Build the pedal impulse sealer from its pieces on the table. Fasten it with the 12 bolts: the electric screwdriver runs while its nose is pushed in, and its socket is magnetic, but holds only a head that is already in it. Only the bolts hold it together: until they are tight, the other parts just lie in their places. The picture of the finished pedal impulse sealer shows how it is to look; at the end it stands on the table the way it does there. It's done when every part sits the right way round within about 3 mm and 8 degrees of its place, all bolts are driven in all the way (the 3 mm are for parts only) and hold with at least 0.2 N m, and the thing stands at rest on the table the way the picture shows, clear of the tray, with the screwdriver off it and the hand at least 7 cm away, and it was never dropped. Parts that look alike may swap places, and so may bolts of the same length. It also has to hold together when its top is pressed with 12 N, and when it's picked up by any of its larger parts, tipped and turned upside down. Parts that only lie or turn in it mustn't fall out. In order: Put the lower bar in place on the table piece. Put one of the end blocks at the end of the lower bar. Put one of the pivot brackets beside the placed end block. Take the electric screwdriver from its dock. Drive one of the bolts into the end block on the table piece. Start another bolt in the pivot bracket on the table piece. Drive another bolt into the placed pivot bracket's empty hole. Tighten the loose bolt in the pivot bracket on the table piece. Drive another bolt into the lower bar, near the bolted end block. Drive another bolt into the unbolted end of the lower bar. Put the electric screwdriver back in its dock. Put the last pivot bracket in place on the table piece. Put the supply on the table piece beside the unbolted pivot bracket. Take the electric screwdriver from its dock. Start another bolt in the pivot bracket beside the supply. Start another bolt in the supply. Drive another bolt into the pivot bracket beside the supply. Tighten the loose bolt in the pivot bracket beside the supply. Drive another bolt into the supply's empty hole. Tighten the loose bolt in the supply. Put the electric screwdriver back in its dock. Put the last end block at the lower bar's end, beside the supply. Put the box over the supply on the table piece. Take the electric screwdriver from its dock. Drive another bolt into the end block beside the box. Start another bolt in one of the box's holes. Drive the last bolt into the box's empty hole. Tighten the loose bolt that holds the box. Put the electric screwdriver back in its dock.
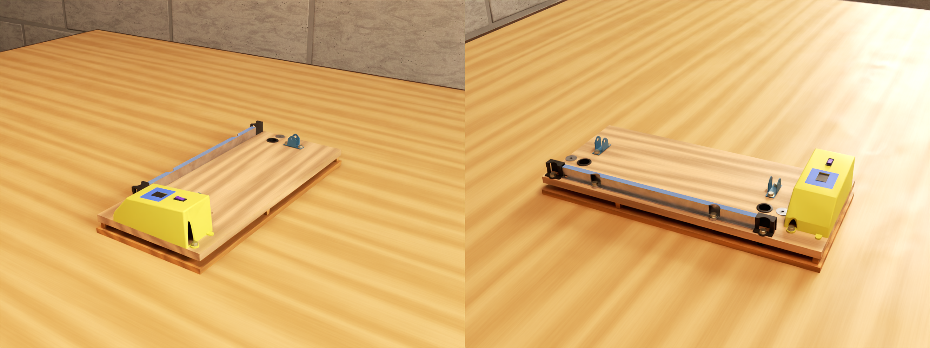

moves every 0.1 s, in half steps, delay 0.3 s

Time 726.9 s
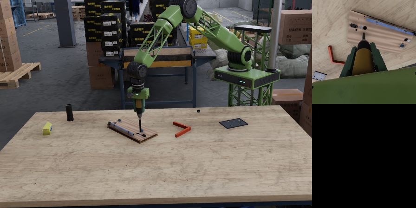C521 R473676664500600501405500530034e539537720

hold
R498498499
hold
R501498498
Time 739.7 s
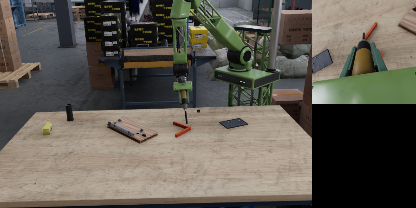C521 R541678692506571430400502493034e543516740

hold
hold
hold
hold
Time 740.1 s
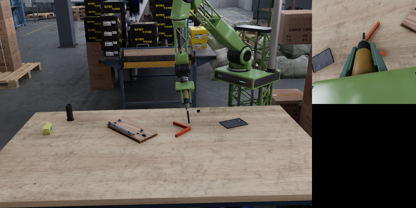C521 R543678692506570429400502493034e543517740

B498502499
B492506496
B484511493
B477518490
R502498501 B471523487
B464526484
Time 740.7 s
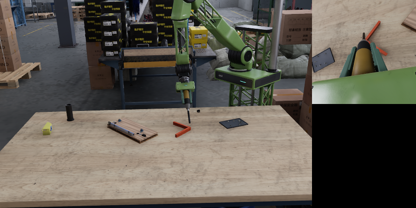C521 R545678694506570429400502494034e546517741

B459530481
B454533479
B449535477
B446536476
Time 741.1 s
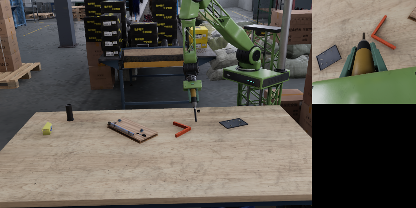C521 R560678700501570429400502500034e561517747

B444536475
B442535475
B441534475
B442533476
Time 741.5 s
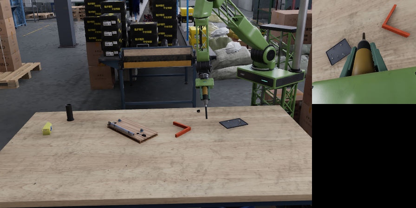C521 R578678708497570429400502506034e584517755

B444530477
B447527478
B451523479
B457520482
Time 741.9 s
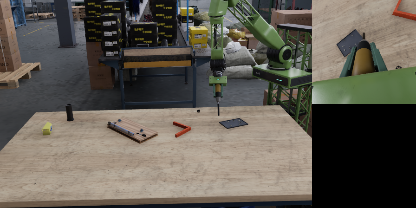C521 R599678718491570429401501514034e609517765

B463517485
B469513488
B477510490
B485506494
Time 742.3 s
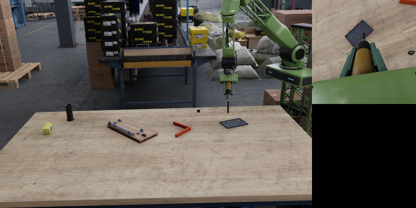C521 R615678726487570430402501519034e628517772

B493502498
hold
hold
R500498500
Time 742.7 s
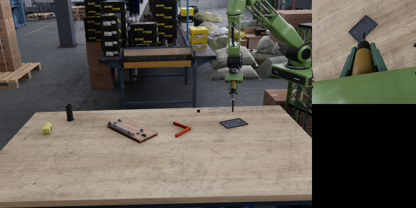C521 R621678730486570430402501521034e635517775

hold
hold
hold
hold
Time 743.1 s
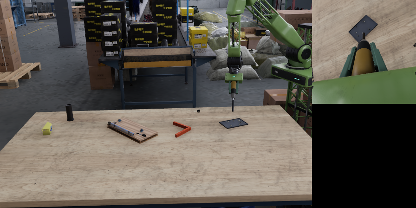C521 R621678730486570430402502521034e635517775

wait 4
R503504499
R505514496
R506524495
R508532496
R508530498
R504524498500498500500
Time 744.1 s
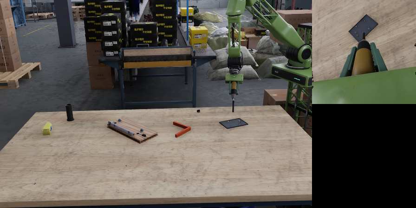C521 R622680729486570430402501521034e633520773

R502514501
hold
hold
R500498500
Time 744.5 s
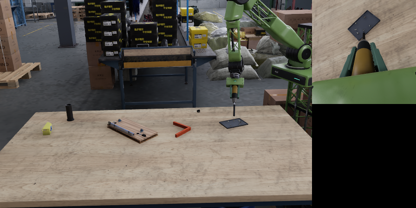C521 R623686728487570430402502520034e628526771

hold
hold
hold
hold
hold
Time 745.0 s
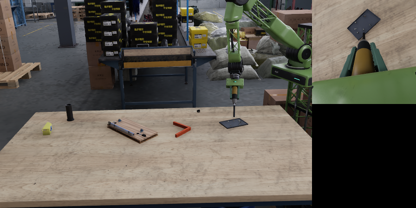C521 R623687728487570430402502520034e628526771

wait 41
R499498497
R497500493
R495502487500496500500
R492502483
R491502482499496502500
R491504484497496501500
R495506487498496499500
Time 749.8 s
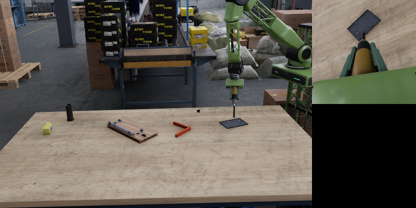C521 R622687726488570430402502519034e629526770

R496506488
R498504492
R498504496
R499504497
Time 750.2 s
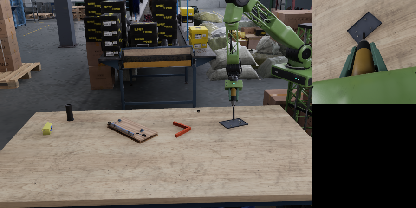C521 R621689723490570429401502516034e628528768

R501504496
R499504497
R499504497
R499504497
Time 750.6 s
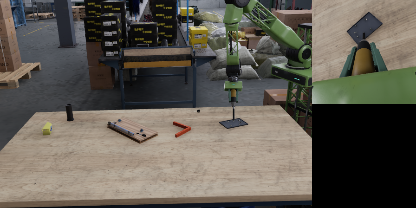C521 R620690721490570429401502516034e628529766

R498504496
hold
hold
hold
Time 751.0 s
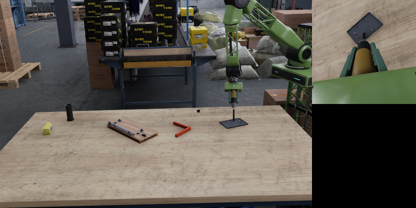C521 R620691721490569428401502516034e627530766

R500504500
hold
hold
hold
R499502497
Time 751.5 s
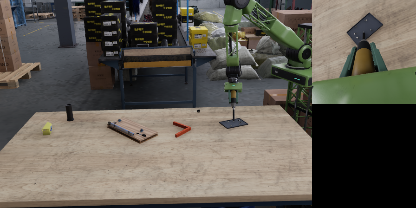C521 R620691720490568428401502516034e626531766

R498502492
R499500487
R498500484
R493500488503492499500
R487502491503482499500
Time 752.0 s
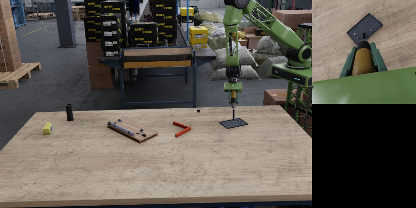C521 R620691719490569428401502516034e627530765

R481502496502474501500
R478500497502468501500
R473500496503466499500
R473500494503466499500
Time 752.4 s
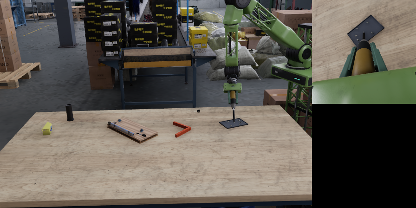C521 R617691717498569427400502504034e627531766

R475500490502466501500
R478502490502466501500
R485502490502476501500
R495502487
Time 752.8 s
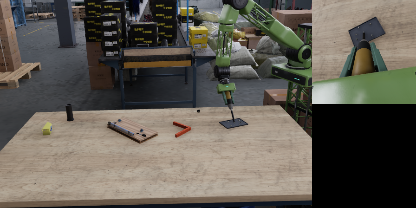C521 R612691716518569430403502477034e624533769

R503500485
R505500486
R503502488
R505502486
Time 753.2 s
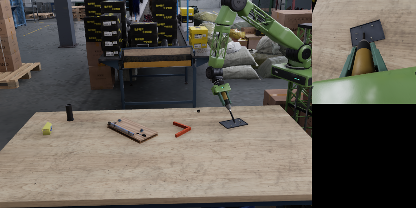C521 R610691713525569432406502467034e623534767

R505502486
R505500486
R503502485
R503502485
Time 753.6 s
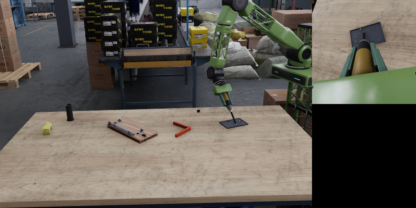C521 R611691710525569432406502467034e624534765

R502502489
hold
hold
hold
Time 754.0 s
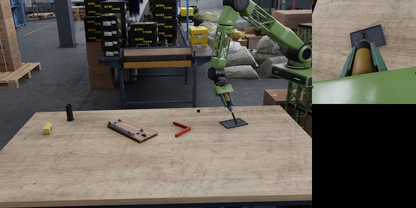C521 R612691707525569432406502467034e625535762

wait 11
R501502498503502502500
R502500497504504501500
R503500495
R501502496505506496500
R501504498507520483500
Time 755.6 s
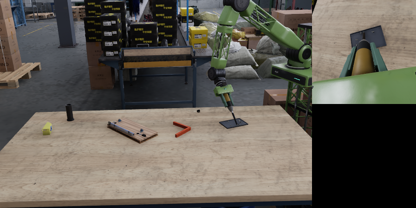C521 R612691707524569432405502468034e626534762

R500504500511532469500
R499502502515538464500
R502502501514534469500
R502502501510518482500
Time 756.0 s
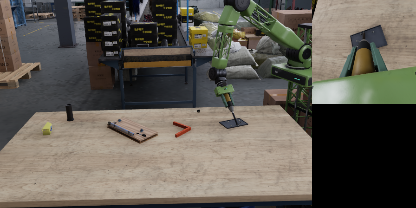C521 R613691706524568431403512478034e625534762

R500502500503498502500
R500502500496474527500
R500502500490456544500
R500502500488450550500
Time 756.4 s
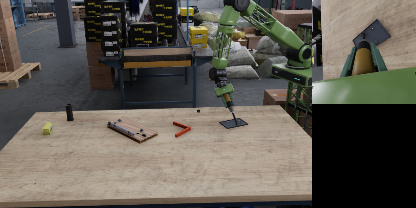C521 R613691706524568431404529496034e626534762

R498502499488450550500
R498502499488450550500
R500502500490456544500
R500502500495476525500
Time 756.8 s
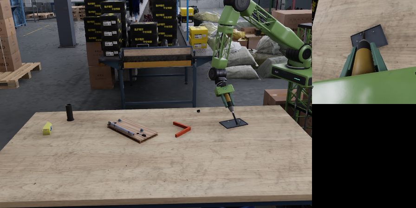C521 R612691706524569432408493461034e626534761

R502502501503498502500
R502502501511524476500
R500502500517544458500
R500502500518550452500
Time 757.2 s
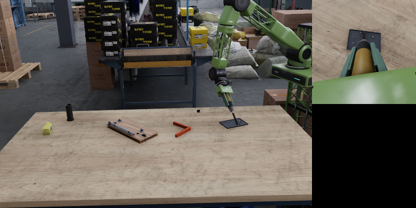C521 R612691706524569432421473445034e626534761

R500502500518546456500
R501502498514534469500
R501502498507516486500
R501504503497488512500
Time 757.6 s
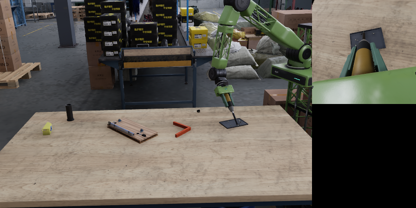C521 R613691706524569431404505471034e626534761

R499506504485466533500
R499508502483460539500
R499508502486472527500
R499508504495500497500
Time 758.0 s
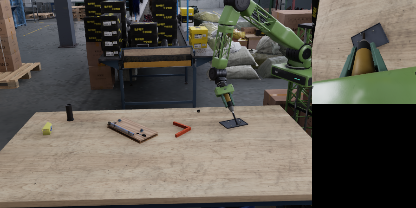C521 R613691706524568431404507474034e625535762

R501510506500524468500
R499512504502532458500
R499510504501524467500
R499510502492500497500
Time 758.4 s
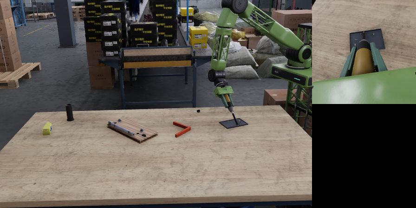C521 R612692707526562426405500468034e621539764

R499510502483480525500
R498512503479476531500
R498512503481484521500
R499512502491500496500
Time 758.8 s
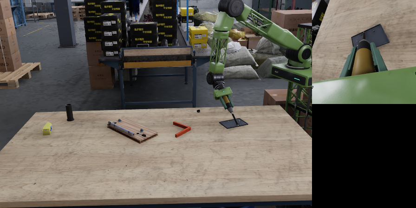C521 R612694708527556421405503470034e617545766

R500510500497510479500
R501506498500508486500
hold
R501500498
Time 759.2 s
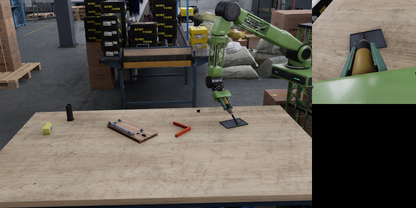C521 R611696709528549417406497466034e612551769

R501500498
hold
R503498499
R502496501
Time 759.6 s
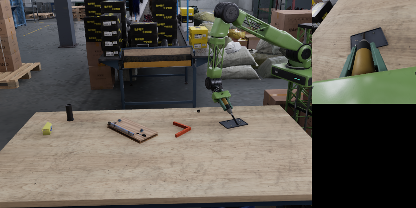C521 R611696709528547417405501468034e612551769

R501492503
R499486504506500502500
R501478503512500503500
R501466496520500506500
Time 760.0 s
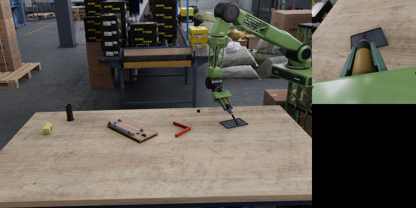C521 R612696710528548417405501468034e613550769

R498460489526500508500
R492456483532500510500
R489458480534500511500
R489464480529500510500
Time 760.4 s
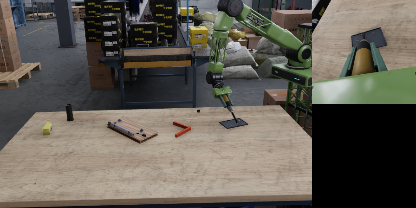C521 R611690709526560425405501468034e621538767

R490474483526500508500
R491482489518500505500
R494486491511500505500
R496492495506500502500
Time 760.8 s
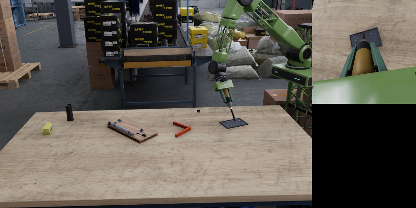C521 R609682705521578441405502469034e634524760

R499496497
hold
hold
hold
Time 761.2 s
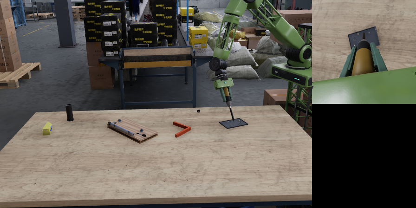C521 R608681704520581445405502469034e637522759

hold
hold
hold
hold
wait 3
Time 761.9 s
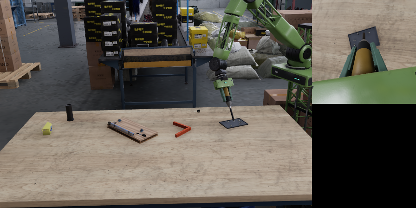C521 R608681704520581445405502469034e637522759

hold
hold
hold
hold
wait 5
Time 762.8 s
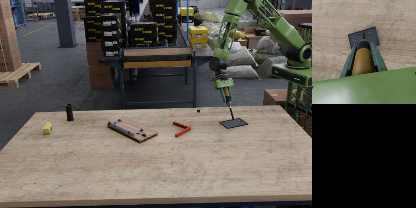C521 R608681704520581445405502469034e637522759

hold
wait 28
R494490501
R486478500502500501500
R464472500505500503500
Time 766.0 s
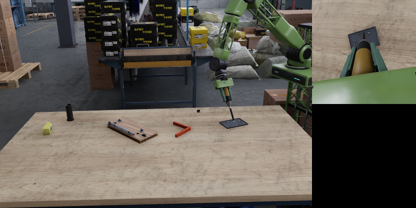C521 R608681704520581445405502469034e637522759

R436476498509500504500
R417480497514500505500
R409482496517498507500
R406482496520498509500
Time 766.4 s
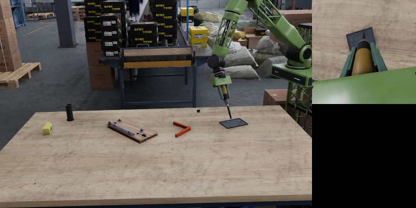C521 R600676704518584449405501469034e638520760

R403484497523500509500
R403484497523500509500
R401484496522498507500
R401484496520498509500
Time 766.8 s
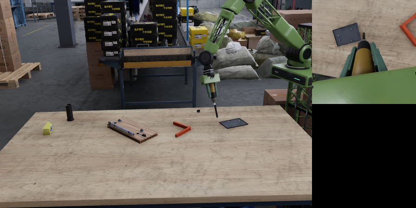C521 R576672703514593465405502468034e636523759

R401484496522498510500
R404482495523498509500
R404482495522500507500
R406484496520500509500
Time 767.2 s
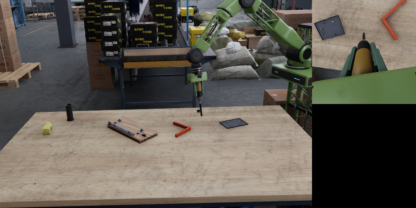C521 R557669703509597479406501466034e631531755

R412484498520498509500
R423486496517498507500
R437488496511500505500
R452490496505500503500
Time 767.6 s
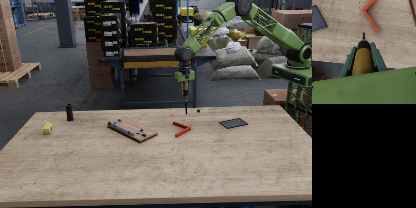C521 R534665703503600497406502466034e625543750

R466492496503498502500
R482496498
R494498498
hold
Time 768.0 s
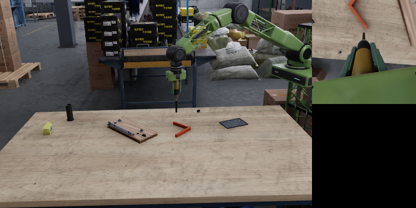C521 R525663702501600501406501466034e620552748

hold
R500498500
hold
B505499502
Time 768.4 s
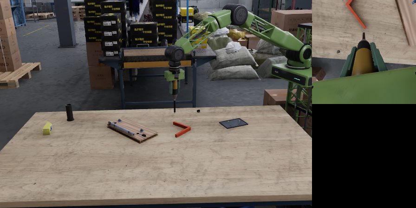C521 R524663702501600502406501465034e620553748

B514495506
B524490512
R497500501 B535486516
B544482520
B550478524
